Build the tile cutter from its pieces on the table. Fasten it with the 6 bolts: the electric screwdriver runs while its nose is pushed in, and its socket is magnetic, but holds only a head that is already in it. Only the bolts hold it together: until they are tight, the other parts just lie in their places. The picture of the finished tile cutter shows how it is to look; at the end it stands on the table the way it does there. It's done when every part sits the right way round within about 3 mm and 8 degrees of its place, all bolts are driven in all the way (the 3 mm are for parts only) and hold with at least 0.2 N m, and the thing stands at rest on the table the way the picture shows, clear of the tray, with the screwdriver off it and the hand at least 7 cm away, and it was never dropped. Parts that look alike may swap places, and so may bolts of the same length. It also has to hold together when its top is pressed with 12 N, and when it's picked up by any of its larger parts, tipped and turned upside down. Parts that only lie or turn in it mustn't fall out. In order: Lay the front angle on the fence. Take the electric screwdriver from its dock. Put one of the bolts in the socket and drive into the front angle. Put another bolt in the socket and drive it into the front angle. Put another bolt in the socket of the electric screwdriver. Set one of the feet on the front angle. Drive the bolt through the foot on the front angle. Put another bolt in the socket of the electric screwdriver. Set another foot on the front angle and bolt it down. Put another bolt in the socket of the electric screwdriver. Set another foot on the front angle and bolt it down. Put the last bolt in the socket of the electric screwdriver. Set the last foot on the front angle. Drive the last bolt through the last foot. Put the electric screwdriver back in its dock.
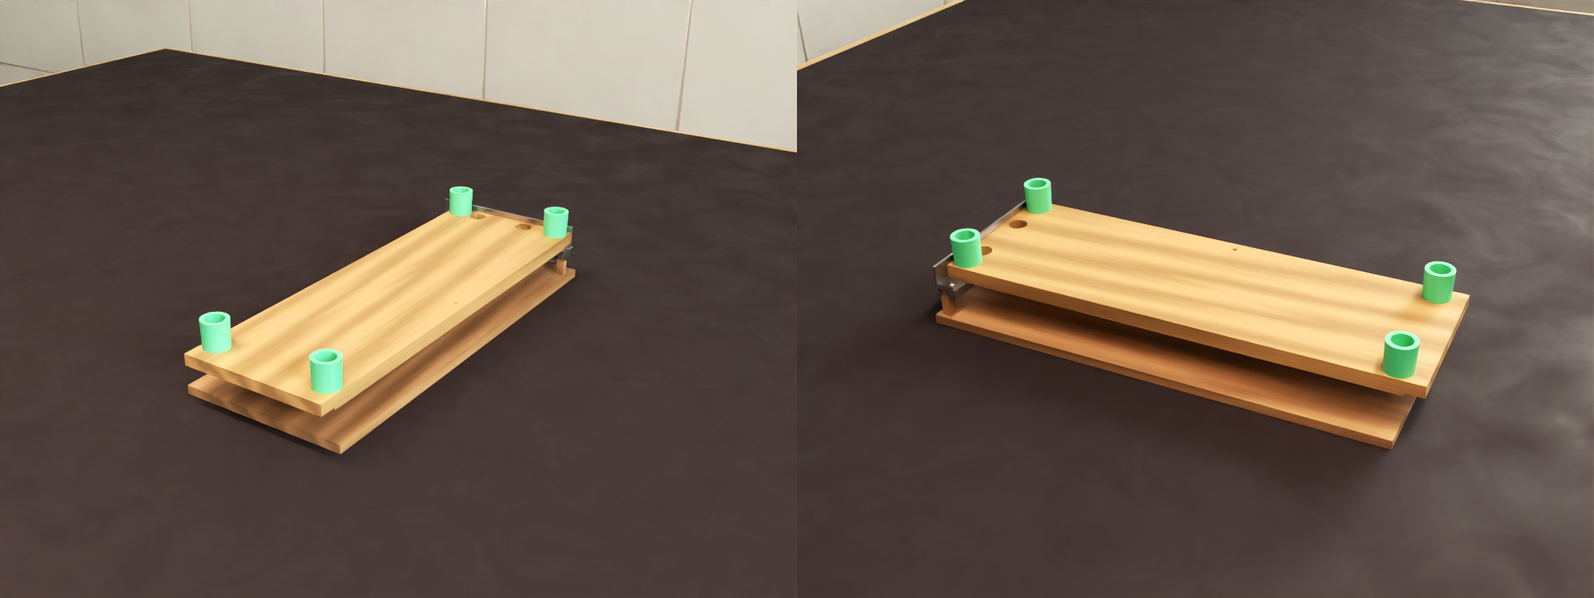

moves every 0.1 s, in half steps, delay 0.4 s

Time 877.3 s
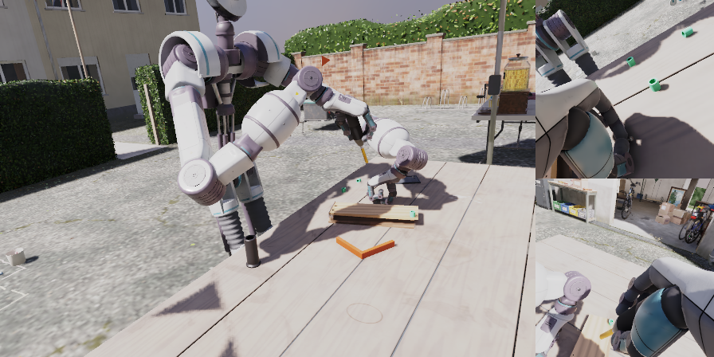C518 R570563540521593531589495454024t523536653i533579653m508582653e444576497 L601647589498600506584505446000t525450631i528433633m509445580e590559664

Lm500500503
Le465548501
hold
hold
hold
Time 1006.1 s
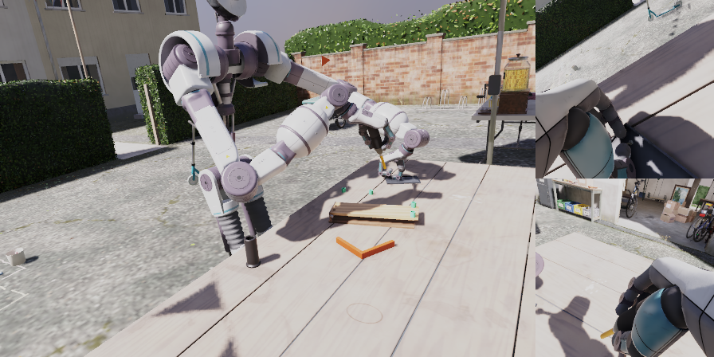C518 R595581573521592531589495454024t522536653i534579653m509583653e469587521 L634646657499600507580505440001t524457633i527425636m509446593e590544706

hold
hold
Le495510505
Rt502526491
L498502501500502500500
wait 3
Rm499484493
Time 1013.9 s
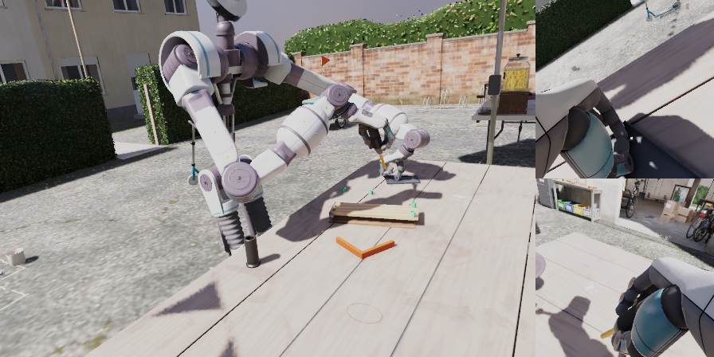C518 R595581573522592531589495454024t523536652i534579653m508583653e469588521 L634646656499600507579505439000t524449632i528433634m509445583e588548706

hold
Rt501525492
hold
hold
hold
hold
Li500502500
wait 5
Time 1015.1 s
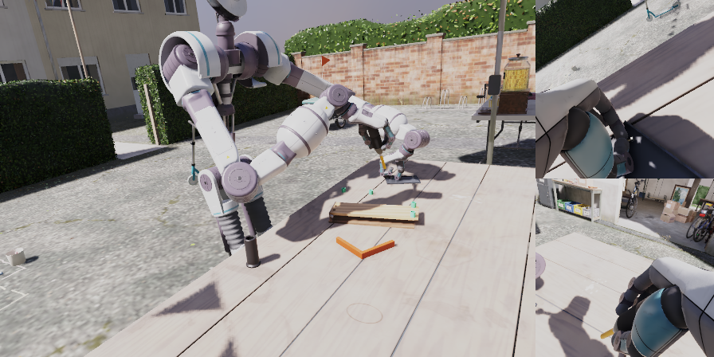C518 R595581573522592531589495454024t523536653i534579653m508583653e469588521 L634646656499600507579505439000t524450632i528434634m509445583e587549706

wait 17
Lt500498499
Lt500499500i500501500
Lt500501500i500499500e504492499
hold
Lt500502500i500498500
Rm500484493
Lt500503500i499497500
Lt500504501i499497501
Li499497501
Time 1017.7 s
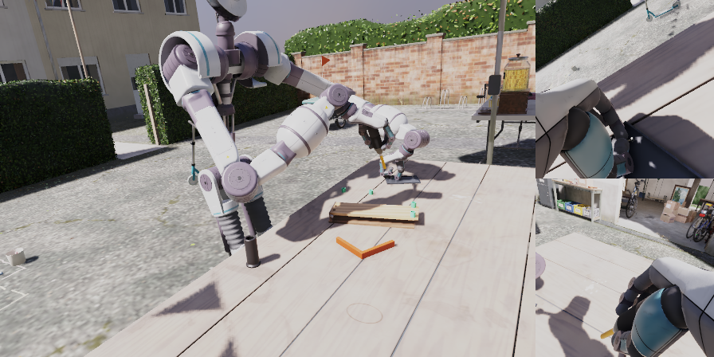C518 R595580573522592531589495454024t523536653i534579653m508583653e469588521 L634646657499600507579505439000t524450632i528433634m509445584e588548706

Lt500505501i499496501
Lt500505501i499496500e506490500
Lt500505501i499496500
hold
L499502502
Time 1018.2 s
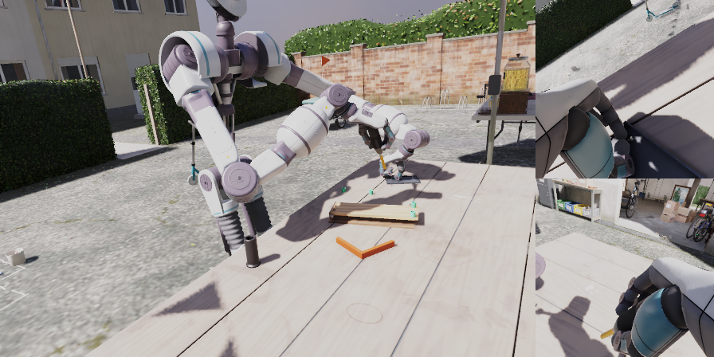C518 R595581573522592531589495454024t523536653i534579653m508583653e469588521 L634646657499600507579505439000t524453632i527430635m509445584e588548706

L503502503e506490500
L503502503i500499501
Lt500501501i500498501m500500509
Lt500498500i500501500m500500508
Lt500495499i500503499m500500503
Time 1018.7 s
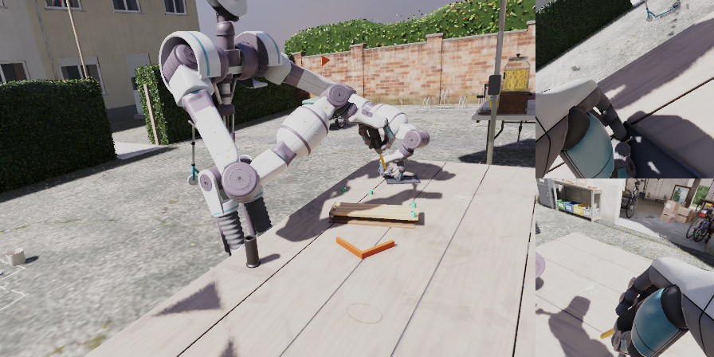C518 R595581573522592531589495454024t523536653i534579653m508583653e469588521 L634646657499600507579505439000t524456632i527427634m509445584e589547706

Li501504499m500500496
Lm500500496
Lm500500496
Lt500501501m500500496
Lt500504502i499497502m500500507
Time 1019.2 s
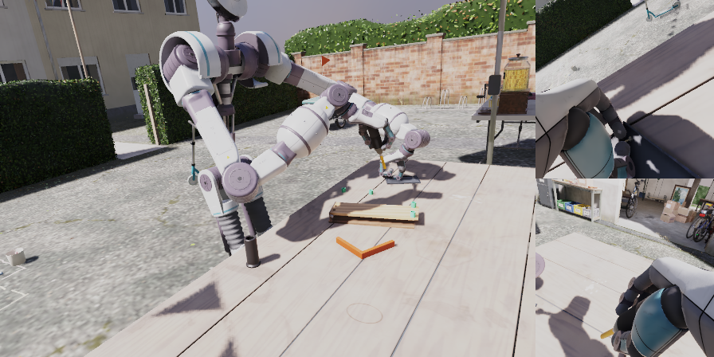C518 R595581573522592531589495454024t523536653i534579653m508583653e469588521 L635647657499600507579505439000t524454632i527428634m509445590e590545706

Lm500500507
Ri498492498 Lt500505502i499496502m500500507
L501500498t500502501i499499501
Lt500500501
Lt500497500i500503499m500500499
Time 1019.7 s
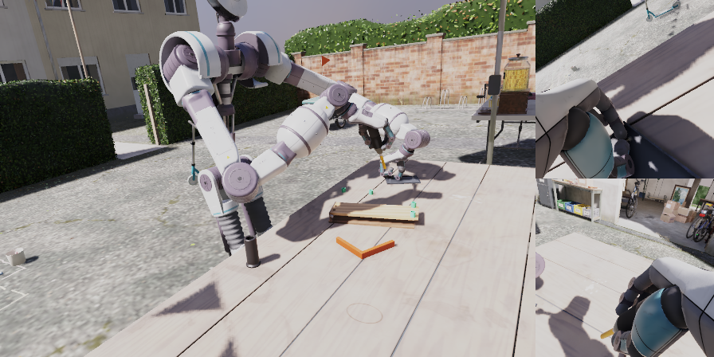C518 R595580573522592531589495454024t523536653i534579653m508583653e469588521 L635646657499600507579505439000t524453632i528429635m509446588e590545706

L500504500t500495498i501505498m500501496
hold
L498500501t501496499i501504499m500500496
L500500500m500500496
L500502500t500498500m500500496
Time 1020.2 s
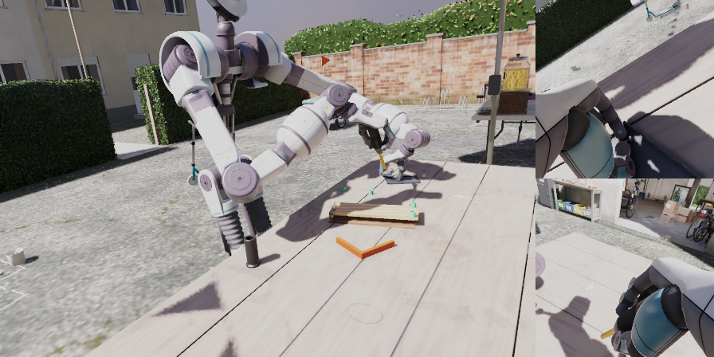C518 R595581573521592531589495454024t523536653i533579653m508583653e469588521 L635646657499600507579505439000t524454633i527428635m509446592e590545706

Lt500497499i500503499m500500496
Lm500500496
Lm500500496
L500504500
L500502500m500499498
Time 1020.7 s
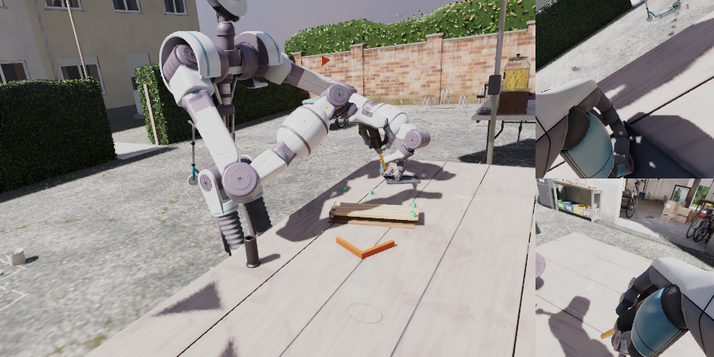C518 R595580573522592531589495454024t523536653i533579653m508583653e469588521 L635646657499600507579505439000t525450632i528432634m509446585e590545706

Lm500499498
Lm500498498
hold
hold
hold
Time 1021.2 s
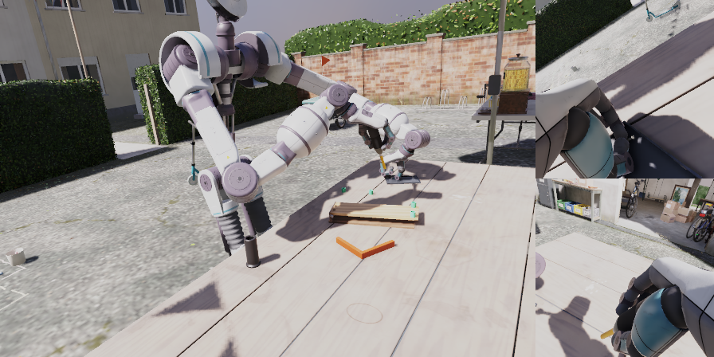C518 R595581573521592531589495454024t523536653i533579653m508583653e469588521 L634647657499600507579506439000t524449632i528433634m509446580e590545706

hold
Le477534502
hold
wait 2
Lt500497499
Li500502499
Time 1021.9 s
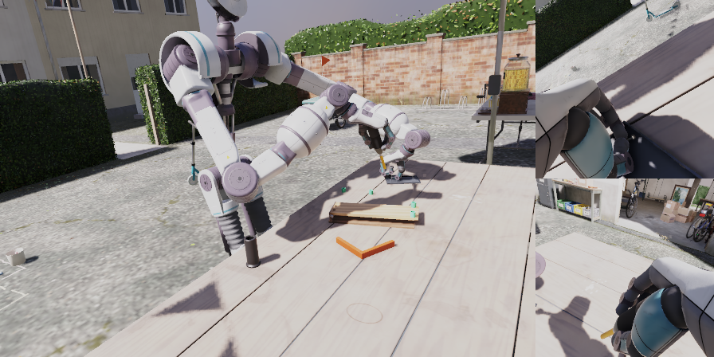C518 R595581573521592531589495454024t523536653i533579653m508583653e469588521 L635646656499600507579505439000t524449632i528433634m509444578e588548706

hold
hold
hold
hold
hold
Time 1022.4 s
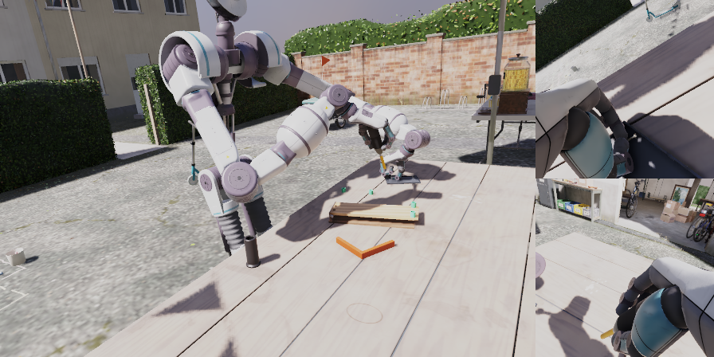C518 R595581573521592531589495454024t523536653i533579653m508583653e469588521 L635647657499600507579506439000t524449632i528433634m509444578e587550706

hold
hold
hold
hold
hold
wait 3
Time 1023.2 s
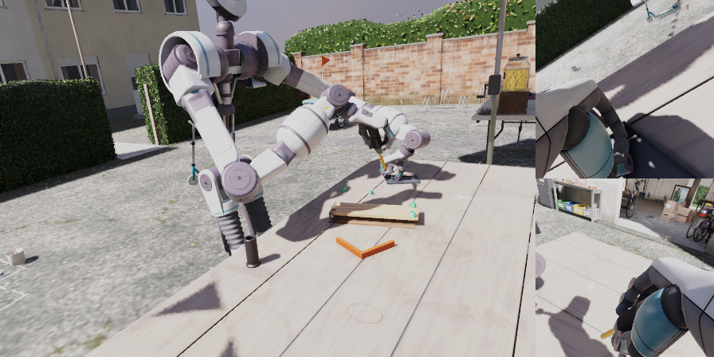C518 R595581573521592531589495454024t523536653i533579653m508583653e469588521 L635647657499600507579506439000t524449632i528433634m509444578e587550706

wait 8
Rt500525492
hold
hold
hold
hold
hold
hold
Rt501525492
hold
hold
hold
hold
hold
hold
hold
L499498502m500500501
L498490506498498499500t500501500i500499500m500501505
L500486508498496499500t500504501i499497501m500499509e507480512
L502494509500496500500t500508501i499493501m500501512
L502504509500496500500t500507501e506488502
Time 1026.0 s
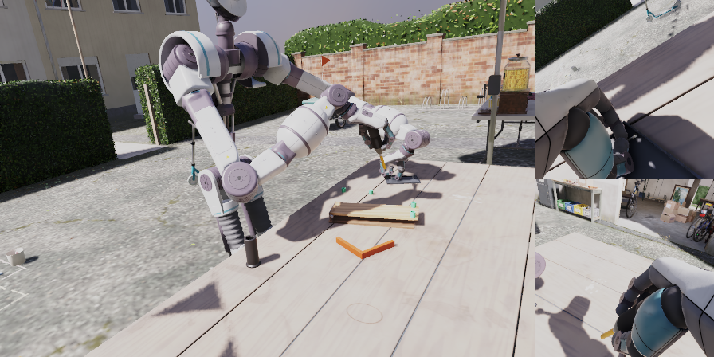C518 R595581573521592531589495454024t522536653i533579653m508583653e469588521 L635647657499600507579506439000t524449632i528433634m509444578e587550706

L499508504t500505501
Lm500500502
hold
hold
hold
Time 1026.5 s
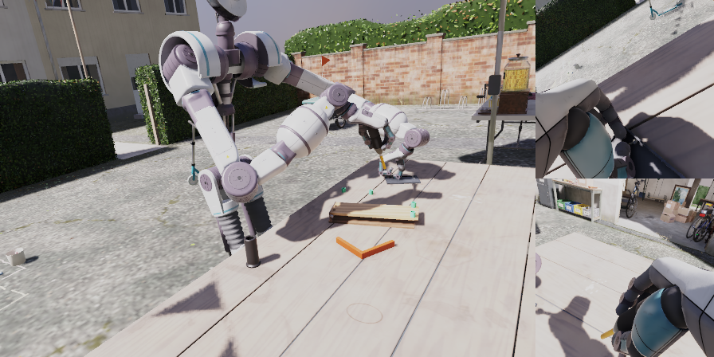C518 R595581573521592531589495454024t522536653i533579653m508583653e469588521 L635646659499600507581505441000t524456633i527426635m509445591e588547708

hold
hold
L500502500
hold
L498502501
L499502502
L500502500
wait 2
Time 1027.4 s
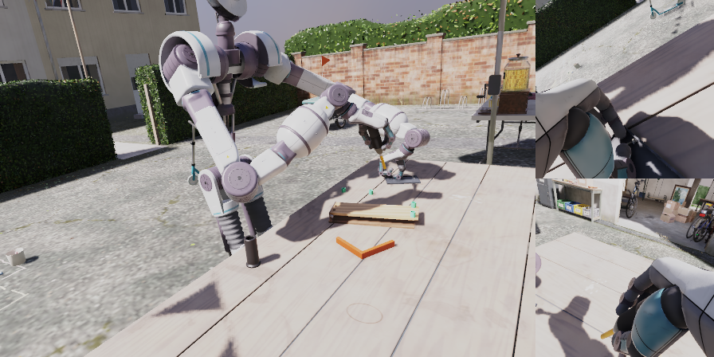C518 R595581573521592531589495454024t522536653i533579653m508583653e469588521 L635646659499600507581505441002t524458633i527426635m509445592e588546708

hold
Le494514500
hold
hold
hold
Li500500501
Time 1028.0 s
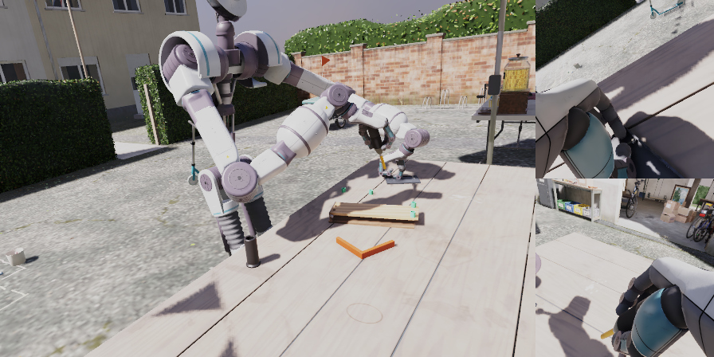C518 R595581573521592531589495454024t522536653i533579653m508583653e469588521 L635646659499600507581505441001t524457633i527426635m509445592e588547708

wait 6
Rt502525492
hold
Lt500501501
hold
hold
Lt499501501
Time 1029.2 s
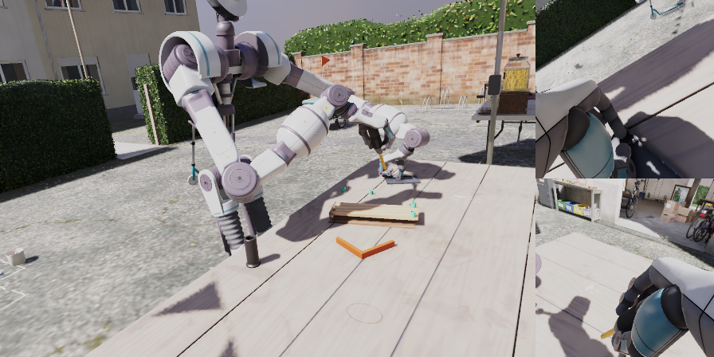C518 R595581573521592531589495454024t522536653i533579653m508583653e469588521 L635646659499600507581505441001t524457633i527426636m509445592e587548708

Li499499500
hold
hold
Rt501525492
hold
Lt500501501
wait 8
Lt500502500
hold
hold
hold
hold
Lt500500501
L504502499
L506502500
L508502500
L508502500i500501500
L508502500
L508502500t501501501
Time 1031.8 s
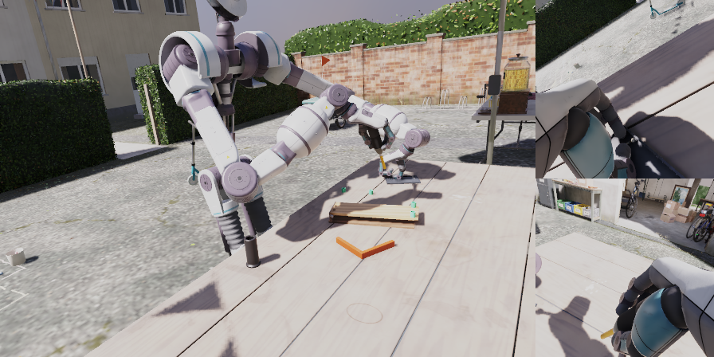C518 R595581573522592531589495454024t522536653i533579653m508583653e469588521 L635646658499600507581505441001t524457633i527425636m509445592e587548707

L509502498
L509502498t501502501
L507502498
L505502495t500502501
L506502493
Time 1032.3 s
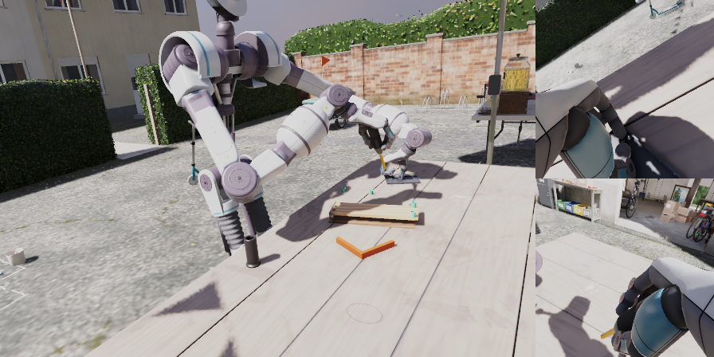C518 R595581573522592531589495454024t522536653i533579653m508583653e469588521 L637646658499600507581505441001t524457633i527426635m509445592e588548706

L506502493
L505502495t499502501
L505502495i500500499
hold
hold
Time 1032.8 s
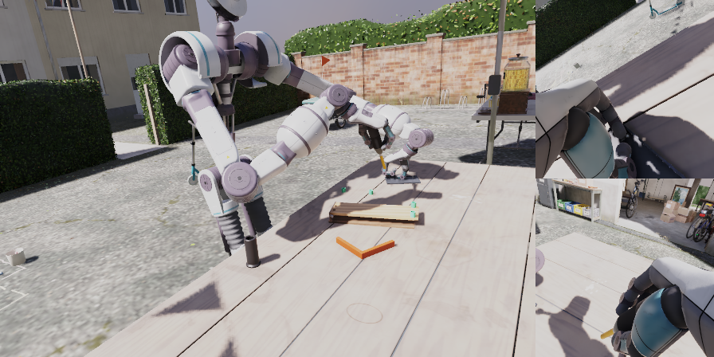C518 R595581573522592531589495454024t522536653i533579653m508583653e469588521 L639646657499600507581505442001t525457633i527426635m509445592e588549704

L498502501t499503502i500500501
L495502503
hold
L498502501
hold
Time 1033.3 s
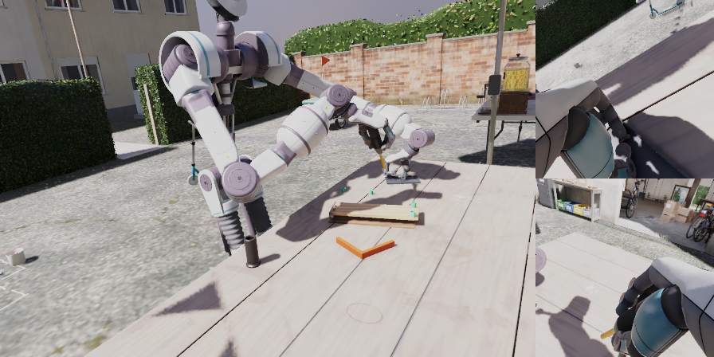C518 R595581573522592531589495454024t522536653i533579653m508583653e469588521 L640646657499600507581505442001t524457633i527426635m509445592e589549703

hold
Lt500500501e482532497
hold
hold
Lt499500500
hold
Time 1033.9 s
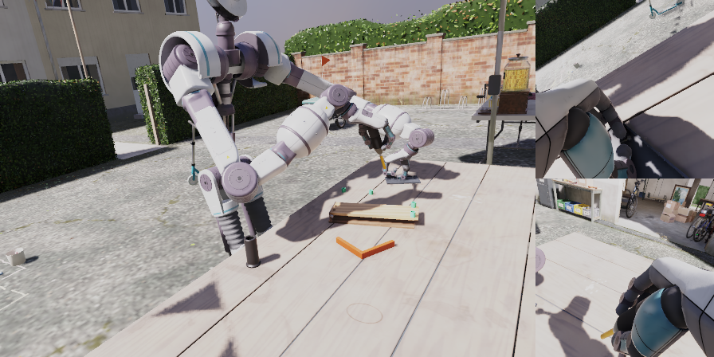C518 R595581573521592531589495454024t522536653i533579653m508583653e469588521 L639646657499600507581505441003t524459634i527426636m509445592e588549704

Lt500499500
hold
hold
Lt501500500
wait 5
Rm500483492
hold
hold
hold
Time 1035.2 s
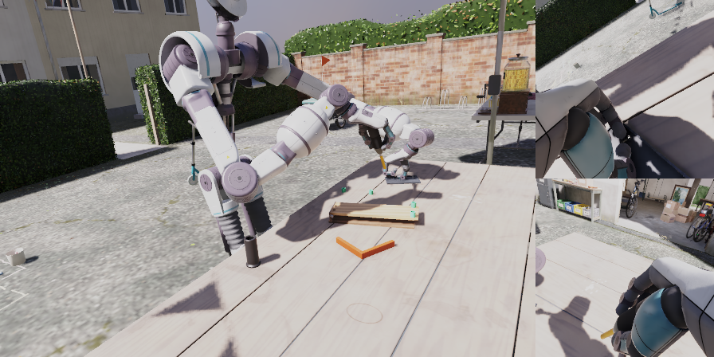C518 R595581573522592531589495454024t522536653i533579653m508583653e469588521 L639646657499600507581505441001t524457633i527426636m509445592e586553704

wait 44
Lt501501500
hold
Lt500501500
Rt502525492
Li500499500
hold
hold
hold
hold
Lt500500501
Rt501525492
Lt499500501
hold
hold
hold
hold
hold
hold
Lt500501501
hold
hold
hold
hold
hold
hold
L500500500499498502500
L498496499499494502500e506490502
L498494501500488500500e509482505
L499496502500482500500e510480503
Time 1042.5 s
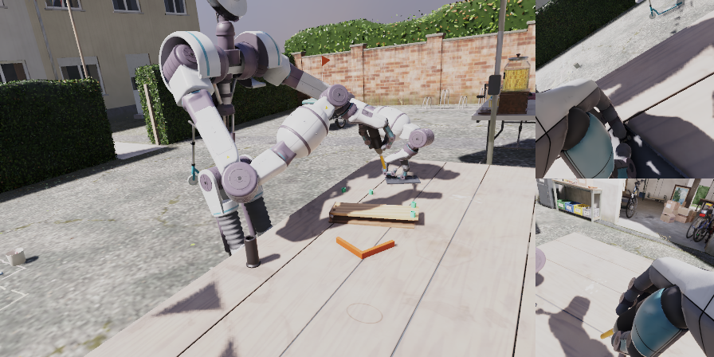C518 R595581573521592531589495454024t523536653i533579653m509583653e469588521 L639646657499600507581505441001t524457633i527426636m509445592e586553704

L499496502499478502500t500500499e510480503
L495500503499478502500
L497502503500484500500
L498504501500490500500
L498504499
